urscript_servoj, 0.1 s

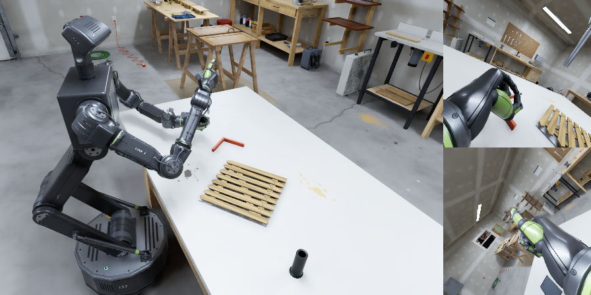R joints 51 13 -37 101 78 -32 65, 492 108 439, -27 96 11, 96 25 15, 0, tips 66 94 79, 22 35 64, 5 32 58, -12 29 53, -27 35 68. L joints 18 42 -52 108 122 33 -16, 522 104 126, 60 -76 -24, -79 -51 -33, 0, tips 18 -39 106, 19 -52 108, 7 -44 69, -10 -41 61, -22 -40 56. Torso joints 397. Base. Camera 261 -1163 942, 21 78 -59, 97 -23 4
servoj([0.8899, 0.2345, -0.6454, 1.7599, 1.3583, -0.5584, 1.1326]) # right
rq_move(255) # right
set_thumb([0.066, 0.094, 0.079]) # right
set_index([0.022, 0.035, 0.064]) # right
set_middle([0.005, 0.032, 0.058]) # right
set_ring([-0.012, 0.029, 0.053]) # right
set_little([-0.027, 0.035, 0.068]) # right
servoj([0.3079, 0.7315, -0.9043, 1.8917, 2.1310, 0.5797, -0.2815]) # left
rq_move(255) # left
set_thumb([0.018, -0.039, 0.106]) # left
set_index([0.019, -0.052, 0.108]) # left
set_middle([0.007, -0.044, 0.069]) # left
set_ring([-0.010, -0.041, 0.061]) # left
set_little([-0.022, -0.040, 0.056]) # left
set_torso([0.397])
set_base([0.000, 0.000, 0.0000])

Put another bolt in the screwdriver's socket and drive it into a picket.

servoj([0.8929, 0.2355, -0.6463, 1.7608, 1.3552, -0.5614, 1.1361]) # right
rq_move(254) # right
set_thumb([0.065, 0.095, 0.079]) # right
set_index([0.022, 0.037, 0.061]) # right
set_middle([0.005, 0.036, 0.056]) # right
set_ring([-0.012, 0.031, 0.050]) # right
set_little([-0.027, 0.036, 0.065]) # right
servoj([0.2439, 0.6036, -0.8661, 1.8644, 2.0052, 0.6627, -0.1734]) # left
set_thumb([0.018, -0.041, 0.105]) # left
set_index([0.019, -0.051, 0.107]) # left
set_middle([0.007, -0.044, 0.068]) # left
set_ring([-0.011, -0.041, 0.061]) # left
set_little([-0.021, -0.040, 0.056]) # left
set_base([0.000, 0.000, 0.0002])
